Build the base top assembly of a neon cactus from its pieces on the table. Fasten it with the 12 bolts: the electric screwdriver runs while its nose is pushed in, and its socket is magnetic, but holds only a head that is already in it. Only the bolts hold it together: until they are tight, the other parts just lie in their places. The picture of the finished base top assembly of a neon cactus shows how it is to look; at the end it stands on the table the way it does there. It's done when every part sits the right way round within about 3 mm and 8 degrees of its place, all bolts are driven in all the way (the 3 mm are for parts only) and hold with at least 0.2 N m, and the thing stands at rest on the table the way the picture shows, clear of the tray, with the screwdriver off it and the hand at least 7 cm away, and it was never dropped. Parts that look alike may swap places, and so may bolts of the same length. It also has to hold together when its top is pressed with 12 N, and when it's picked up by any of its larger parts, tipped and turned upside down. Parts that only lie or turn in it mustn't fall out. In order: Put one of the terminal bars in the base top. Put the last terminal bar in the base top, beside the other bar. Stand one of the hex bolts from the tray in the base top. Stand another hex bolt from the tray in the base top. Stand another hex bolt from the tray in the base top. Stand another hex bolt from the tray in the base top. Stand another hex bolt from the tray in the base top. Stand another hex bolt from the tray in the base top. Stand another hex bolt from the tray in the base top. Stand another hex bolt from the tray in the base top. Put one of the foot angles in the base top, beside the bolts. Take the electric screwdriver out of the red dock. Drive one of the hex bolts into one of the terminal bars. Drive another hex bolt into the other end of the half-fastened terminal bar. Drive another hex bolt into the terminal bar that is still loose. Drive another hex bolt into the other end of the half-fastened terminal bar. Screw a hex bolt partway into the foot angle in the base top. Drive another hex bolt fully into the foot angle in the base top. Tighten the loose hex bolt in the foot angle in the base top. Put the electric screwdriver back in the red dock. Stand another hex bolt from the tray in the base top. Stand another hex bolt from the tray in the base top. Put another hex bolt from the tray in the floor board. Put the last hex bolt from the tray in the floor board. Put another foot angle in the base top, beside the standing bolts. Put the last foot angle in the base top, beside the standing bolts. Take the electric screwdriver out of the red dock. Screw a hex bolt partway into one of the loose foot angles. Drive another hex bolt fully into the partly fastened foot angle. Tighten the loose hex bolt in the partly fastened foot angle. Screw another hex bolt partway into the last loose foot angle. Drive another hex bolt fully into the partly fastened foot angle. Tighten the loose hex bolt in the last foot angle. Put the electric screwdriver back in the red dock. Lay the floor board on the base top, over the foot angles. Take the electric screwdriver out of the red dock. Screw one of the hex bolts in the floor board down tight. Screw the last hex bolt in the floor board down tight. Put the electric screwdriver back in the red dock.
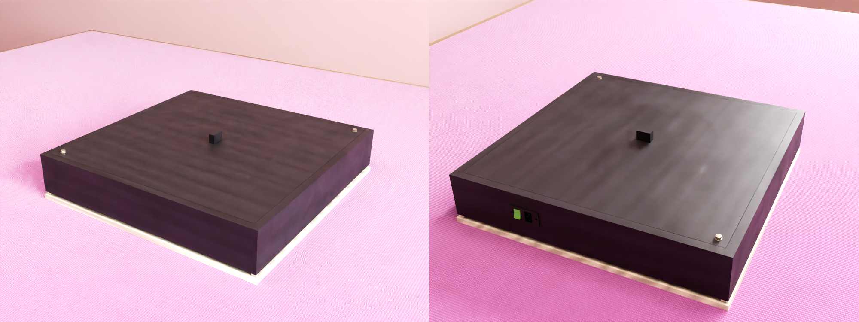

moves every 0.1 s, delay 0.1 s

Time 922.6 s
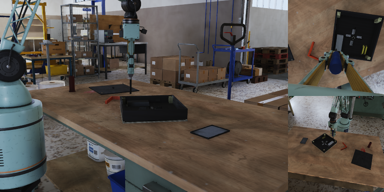C512 R485550634499600503513503401031e405387596

R537506462
R537507462
R536508463
R532511467
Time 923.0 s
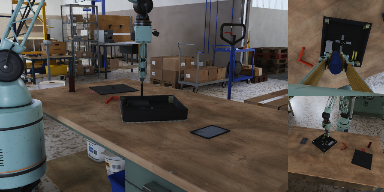C512 R500553617499600503513503401031e416391590

R526512473
R517513483
R509511492
R504507498
